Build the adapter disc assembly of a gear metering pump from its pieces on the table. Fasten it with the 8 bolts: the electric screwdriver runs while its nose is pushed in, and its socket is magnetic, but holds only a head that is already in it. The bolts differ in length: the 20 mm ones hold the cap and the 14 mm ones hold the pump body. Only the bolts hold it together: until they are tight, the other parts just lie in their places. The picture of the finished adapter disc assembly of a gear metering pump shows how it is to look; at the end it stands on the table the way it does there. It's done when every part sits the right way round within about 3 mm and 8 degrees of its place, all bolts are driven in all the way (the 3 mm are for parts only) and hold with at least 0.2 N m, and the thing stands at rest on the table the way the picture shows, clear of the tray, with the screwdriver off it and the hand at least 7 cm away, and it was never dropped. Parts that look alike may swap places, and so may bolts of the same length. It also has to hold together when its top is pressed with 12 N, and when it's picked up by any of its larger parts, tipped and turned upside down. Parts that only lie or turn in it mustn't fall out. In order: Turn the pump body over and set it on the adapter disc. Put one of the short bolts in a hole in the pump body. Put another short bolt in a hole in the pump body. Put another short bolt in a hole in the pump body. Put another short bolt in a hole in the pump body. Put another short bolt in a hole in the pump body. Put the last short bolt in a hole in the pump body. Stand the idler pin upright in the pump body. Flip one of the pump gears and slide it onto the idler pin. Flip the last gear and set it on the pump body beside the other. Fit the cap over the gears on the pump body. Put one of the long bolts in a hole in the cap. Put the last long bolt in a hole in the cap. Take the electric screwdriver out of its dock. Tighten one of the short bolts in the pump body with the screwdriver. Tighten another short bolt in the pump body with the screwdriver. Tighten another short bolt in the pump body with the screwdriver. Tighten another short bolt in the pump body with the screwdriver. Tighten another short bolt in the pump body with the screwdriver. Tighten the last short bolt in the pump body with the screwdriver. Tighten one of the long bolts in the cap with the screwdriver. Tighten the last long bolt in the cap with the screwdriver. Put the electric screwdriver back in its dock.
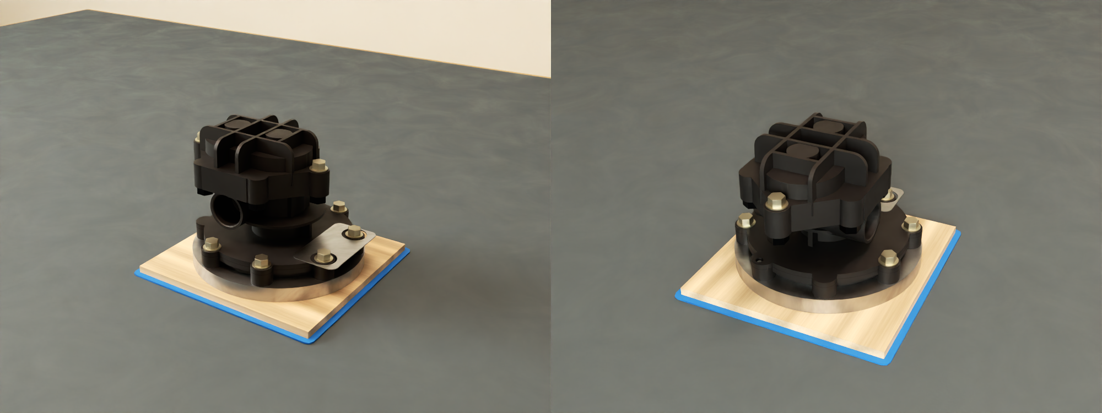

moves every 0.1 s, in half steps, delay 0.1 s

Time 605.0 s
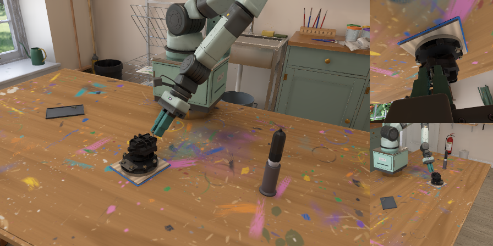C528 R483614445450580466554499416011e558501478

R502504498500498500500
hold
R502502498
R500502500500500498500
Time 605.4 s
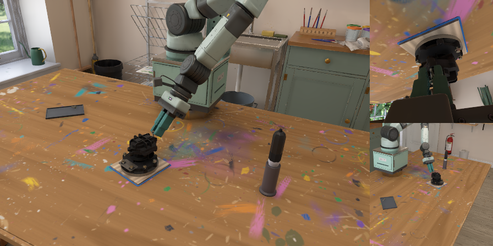C528 R483614445450579466555499416011e559501478

R500502500
R500502500500502498500
hold
hold
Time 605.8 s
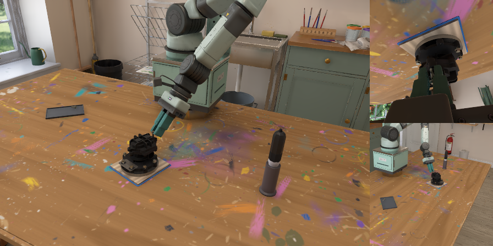C528 R483614445450580466554498416011e558501478

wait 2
R500502502
R502502502
R504502500
R502502498
R500502496
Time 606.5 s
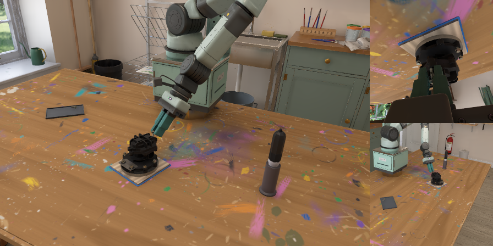C528 R483614445450580467554498416011e558501478

hold
R500502496
R498502498500500500500
R498502502
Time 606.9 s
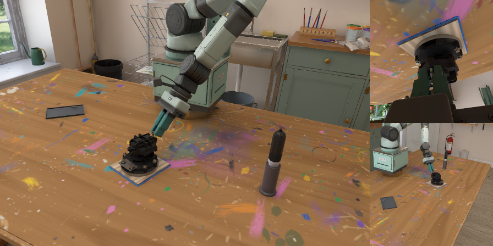C528 R483614445450580466554498416011e558501478

R498502504
R499502506
R499502506
R502502504
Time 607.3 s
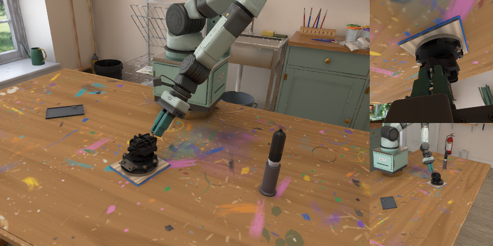C528 R482614446450580466554498416011e558501478

hold
R504502502
R504502500
R502504496
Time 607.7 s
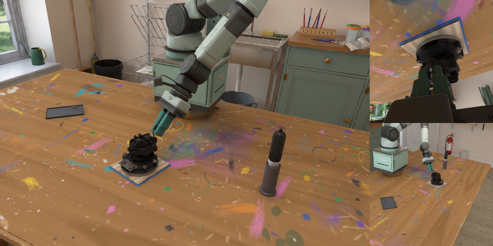C528 R483614446450580466554498416011e559501478

R502502496
R503502494
R503502494
R503502492
